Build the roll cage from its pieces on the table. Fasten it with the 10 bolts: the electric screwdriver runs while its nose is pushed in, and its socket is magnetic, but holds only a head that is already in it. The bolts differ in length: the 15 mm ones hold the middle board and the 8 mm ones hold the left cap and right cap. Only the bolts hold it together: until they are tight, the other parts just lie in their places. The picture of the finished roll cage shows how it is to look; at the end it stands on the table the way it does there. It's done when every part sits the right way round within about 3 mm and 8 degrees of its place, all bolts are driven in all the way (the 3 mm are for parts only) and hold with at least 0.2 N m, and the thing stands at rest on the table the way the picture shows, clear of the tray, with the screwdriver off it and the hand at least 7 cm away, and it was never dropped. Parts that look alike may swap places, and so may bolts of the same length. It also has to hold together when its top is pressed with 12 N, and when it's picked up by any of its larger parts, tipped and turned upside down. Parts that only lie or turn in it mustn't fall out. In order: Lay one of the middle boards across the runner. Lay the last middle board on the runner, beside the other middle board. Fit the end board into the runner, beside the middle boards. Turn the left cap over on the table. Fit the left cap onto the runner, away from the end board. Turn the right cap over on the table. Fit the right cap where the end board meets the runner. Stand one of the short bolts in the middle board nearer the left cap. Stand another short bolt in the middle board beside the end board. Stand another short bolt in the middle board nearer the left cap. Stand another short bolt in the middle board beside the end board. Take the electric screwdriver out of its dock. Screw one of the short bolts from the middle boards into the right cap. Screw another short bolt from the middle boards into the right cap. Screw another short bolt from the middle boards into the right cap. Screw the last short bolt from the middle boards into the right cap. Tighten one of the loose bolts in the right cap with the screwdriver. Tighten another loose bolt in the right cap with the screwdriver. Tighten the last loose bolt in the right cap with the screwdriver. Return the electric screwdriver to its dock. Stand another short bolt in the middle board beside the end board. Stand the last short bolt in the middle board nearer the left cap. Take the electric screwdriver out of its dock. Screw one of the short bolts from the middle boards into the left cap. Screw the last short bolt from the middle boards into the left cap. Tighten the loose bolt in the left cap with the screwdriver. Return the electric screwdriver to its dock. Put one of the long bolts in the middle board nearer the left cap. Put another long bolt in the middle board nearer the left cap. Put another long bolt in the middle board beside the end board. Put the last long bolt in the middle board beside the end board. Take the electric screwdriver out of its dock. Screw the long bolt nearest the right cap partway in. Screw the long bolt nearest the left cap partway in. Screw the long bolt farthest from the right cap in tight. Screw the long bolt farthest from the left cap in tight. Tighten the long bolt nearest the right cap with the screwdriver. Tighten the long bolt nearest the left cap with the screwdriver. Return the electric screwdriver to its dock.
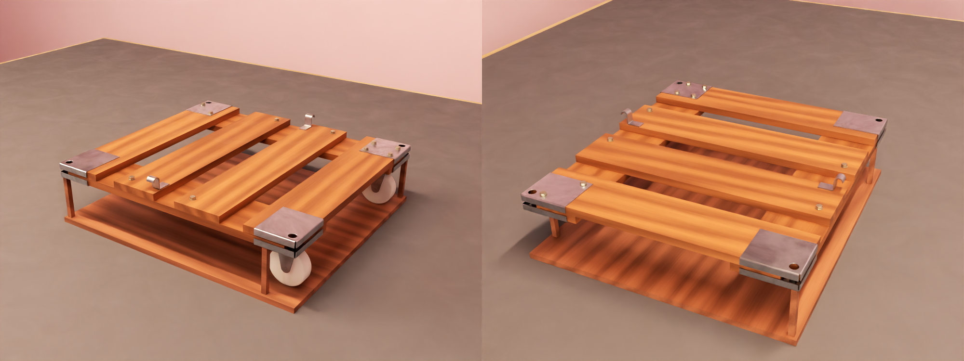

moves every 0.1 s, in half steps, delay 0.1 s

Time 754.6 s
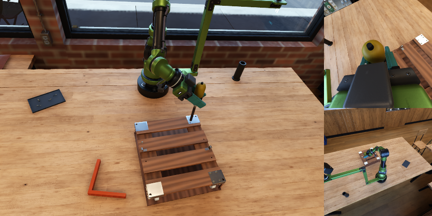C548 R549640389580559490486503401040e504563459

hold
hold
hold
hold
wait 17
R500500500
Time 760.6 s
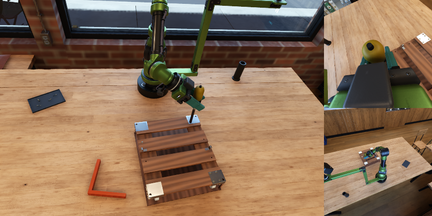C548 R549644389581558490486502401040e503563455

hold
hold
hold
hold
R500506500
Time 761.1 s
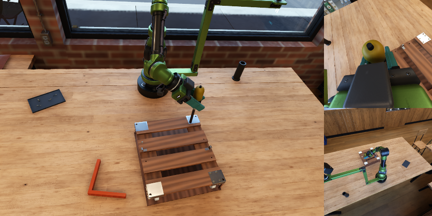C548 R549645389581558490486502401040e503563455

hold
hold
hold
hold
R500502500
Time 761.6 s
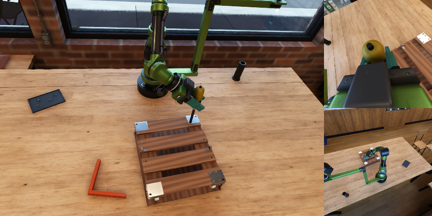C548 R549645389581558490486502401040e503563455

R500500500
R500498502
R500496502
hold
hold
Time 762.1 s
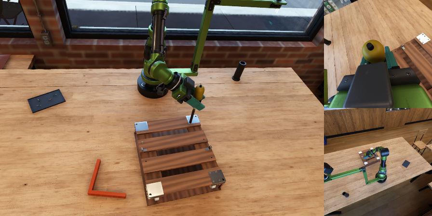C548 R549644389581558490486502401040e503563456

hold
hold
hold
hold
hold
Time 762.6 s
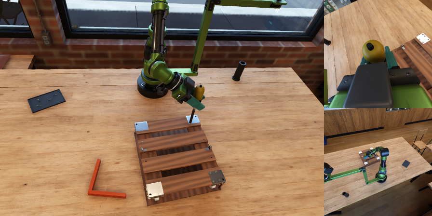C548 R549644389581558490486502401040e503563456

hold
hold
hold
hold
hold
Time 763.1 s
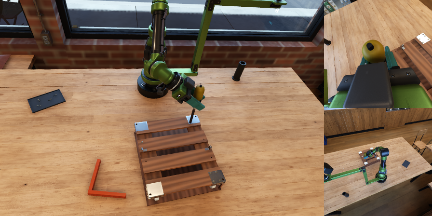C548 R549644389581558490486502401040e503563456

hold
hold
hold
hold
hold
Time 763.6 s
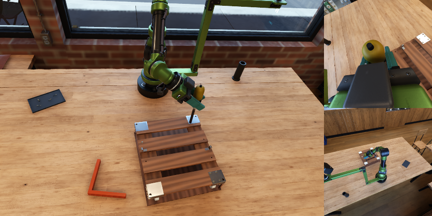C548 R549644389581558490486502401040e503563456

hold
hold
hold
hold
hold
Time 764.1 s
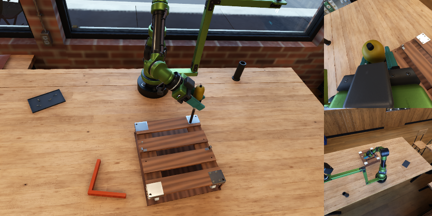C548 R549644389581558490486502401040e503563456

hold
hold
R500498500502500500500
hold
hold
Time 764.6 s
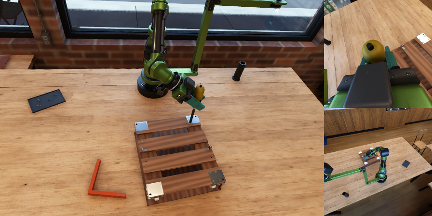C548 R549644389581558490486502401040e503563456

hold
hold
hold
R498496500
R496490499502502500500
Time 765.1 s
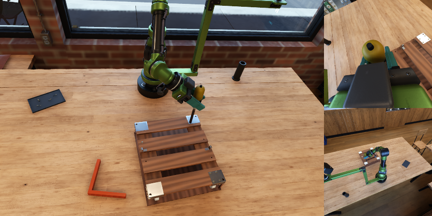C548 R549644389581558490486502401040e503563456

R489484493500506500500
R478480481500516500500
R464482469500524500500
R448492457500534500500
R436498448498540500500
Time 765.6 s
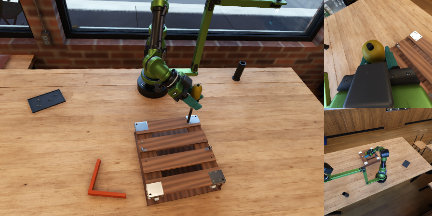C548 R545640385579558482476503403040e504563459

R426500446500544500500
R420500445500548500500
R418500446500548500500
R415500450500548500500
R412498453500548502500
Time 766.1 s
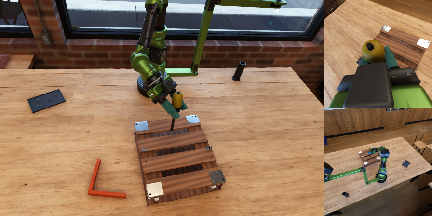C548 R525641371565558451439503421040e504563460

R411496457500546502500
R415498460500544500500
R424502466500540500500
R438502476500532502500
R455502483500522502500
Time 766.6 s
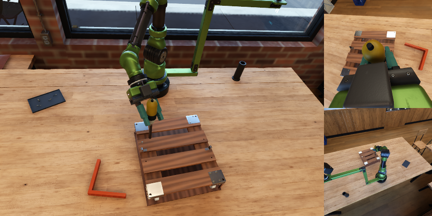C548 R502641359540558429412503453040e503563459

R477502493500512500500
hold
R500500502500502500500
hold
hold
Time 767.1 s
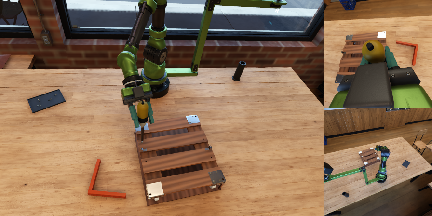C548 R496641357531558425407502463040e502563459

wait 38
R500500500
R500504500
R500508502
R500508502
R500508500
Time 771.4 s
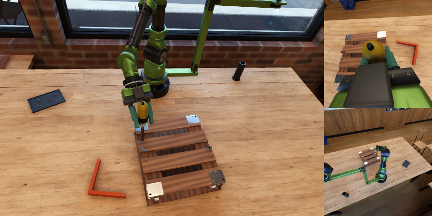C548 R496642357531559425407502463040e502563458

R500508500
R500506500
R498506500
R498506500
R500508500
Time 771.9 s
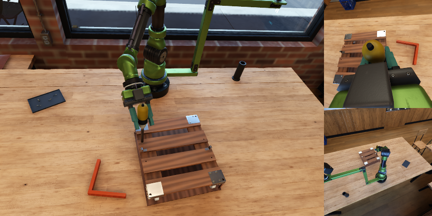C548 R496644357532558425407503463040e501563457

hold
hold
R500506502
hold
R500504500500500500500
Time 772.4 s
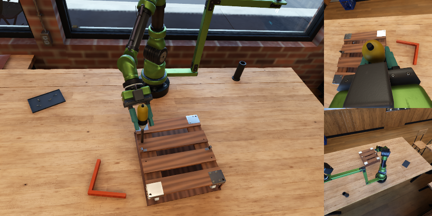C548 R496645357532558425407502463040e501563457

hold
hold
R500500502
R500498502
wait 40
R502494500
R504484501500498500500
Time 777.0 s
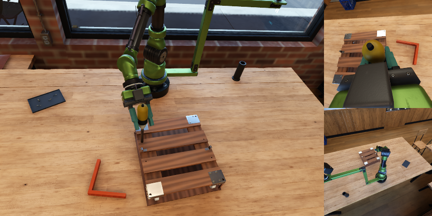C548 R496645357531558425407502463040e501563457

R513472505500494500500
R532462513500486500500
R550460524500478500500
R565468531500470500500
R575480538500464498500e522502521
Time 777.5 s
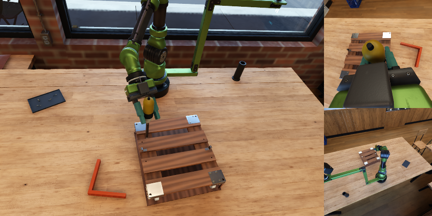C548 R502637360539558429411502454040e505563463

R580490543500462498500
R580496547500460500500
R583498550500458500500
R581498551500458500500
R578500555500458500500
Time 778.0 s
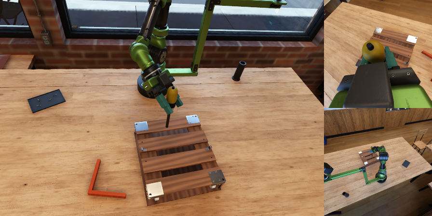C548 R524635372561558447433503426040e509563468

R575500558500460500500
R571498559500460498500
R566500560500460498500
R560508559500462500500
R552516553500466500500
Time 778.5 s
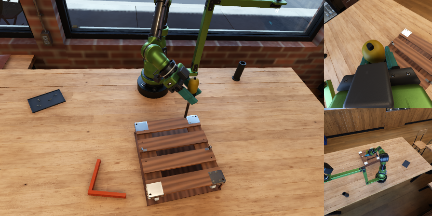C548 R543635388577558473465503406040e509563471

R538522540500474500500
R527522527500482500500
R513516513500490500500
R505510505
hold
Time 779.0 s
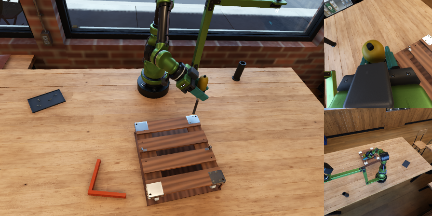C548 R553640397581558490486502401040e507563468

hold
hold
hold
hold
hold
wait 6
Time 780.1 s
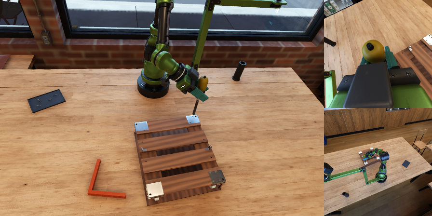C548 R553641398581558490486503401040e507563468

hold
hold
hold
hold
hold
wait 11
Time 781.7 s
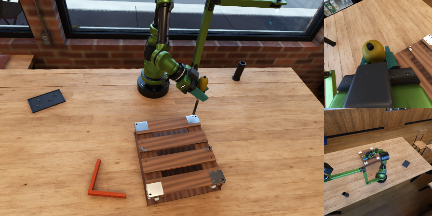C548 R553641398581558490486503401040e507563468

hold
hold
hold
hold
hold
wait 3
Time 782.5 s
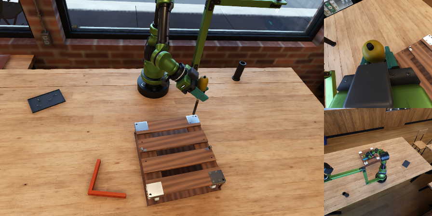C548 R553641398581558490486503401040e507563468

hold
hold
hold
hold
hold
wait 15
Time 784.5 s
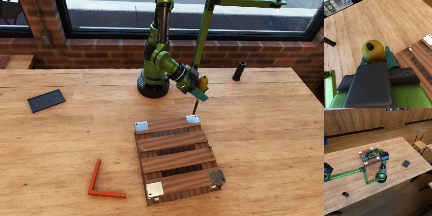C548 R553641398581558490486503401040e507563468

hold
hold
hold
hold
hold
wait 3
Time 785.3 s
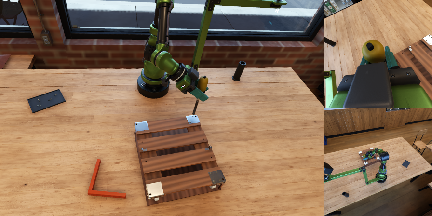C548 R553641398581558490486503401040e507563468

hold
hold
hold
hold
hold
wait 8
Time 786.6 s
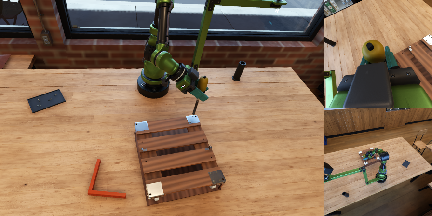C548 R553641398581558490486503401040e507563468

hold
hold
hold
hold
hold
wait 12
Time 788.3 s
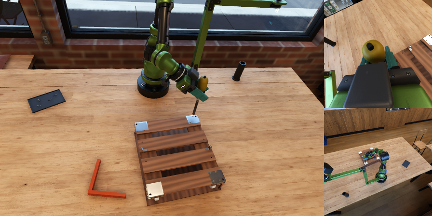C548 R553641398581558490486503401040e507563468

hold
hold
hold
hold
hold
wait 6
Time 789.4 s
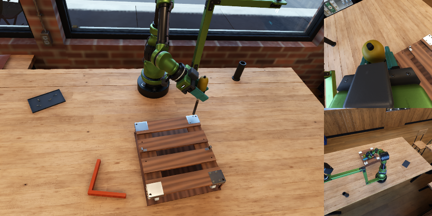C548 R553641398581558490486503401040e507563468

hold
hold
hold
hold
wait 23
R500502500
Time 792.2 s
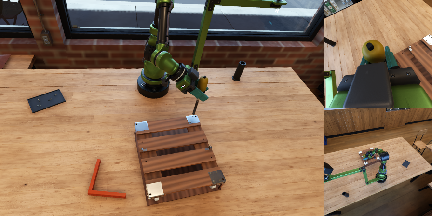C548 R553641398581558490486503401040e507563468

R498504500
R498506500
R500506500
R500504500
R500504500
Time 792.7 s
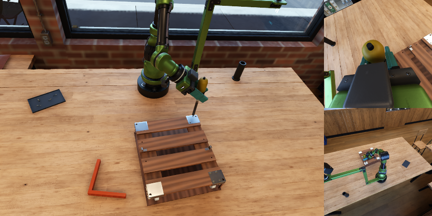C548 R553642398581558490486503401040e507563466

R500504500
R500504500
hold
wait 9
R500500500
R500502500
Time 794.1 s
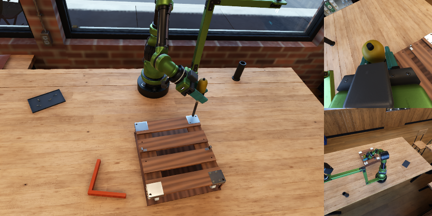C548 R553643398581558490486503401040e507563466

R500504502
R500504502
R502504502
hold
R500502502
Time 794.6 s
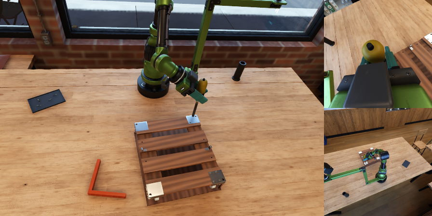C548 R553644398581558490486502401040e507563465

R498502502
R498502498
R500502498
R502502498
hold
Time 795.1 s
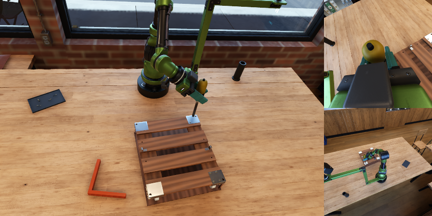C548 R553644397581558490486503401040e506563465

R502500502
R502502502
R500504502
R498506500
R498508500
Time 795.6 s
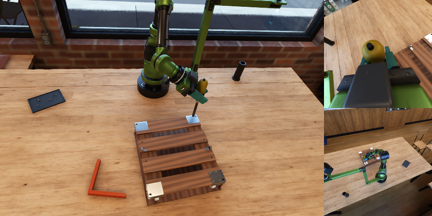C548 R553644398581558490486502401040e507563465

R500508500
hold
R500506500
R500506502
hold
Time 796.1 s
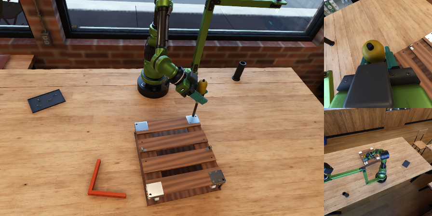C548 R553645397581558490486503401040e506563464

R502506500
hold
hold
hold
hold
